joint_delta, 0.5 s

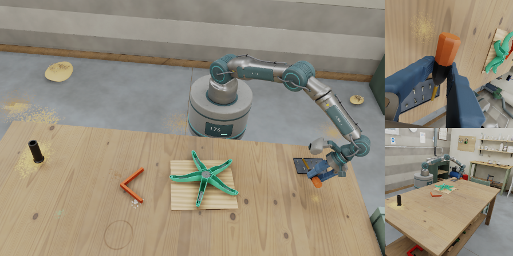R joints -50 61 60 -24 86 -118, 509 405 75, 4 -58 -82, -11 -81 57, 31. Torso joints 110. Base. Camera 1503 -129 1283, -71 -1 -70, -6 100 6

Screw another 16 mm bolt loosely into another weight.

R527444555471510547491 B500500500
